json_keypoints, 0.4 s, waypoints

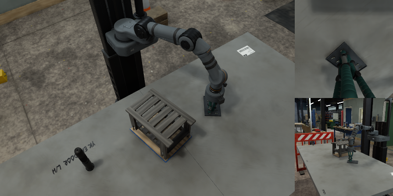R 639 209 15, 0 0 -100, -60 -80 0, 13. Base. Camera 1176 -459 1242, -54 26 -80, 53 84 -8
{"arm": {"points": [638.9, 209.2, 135.3, 648.9, 222.6, 15.3, 629.0, 195.9, 15.3]}, "base": [0.0, 0.0, 0.000]}

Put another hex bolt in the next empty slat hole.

{"arm": {"points": [639.8, 210.3, 134.3, 648.2, 221.6, 14.3, 631.4, 199.1, 14.3]}}
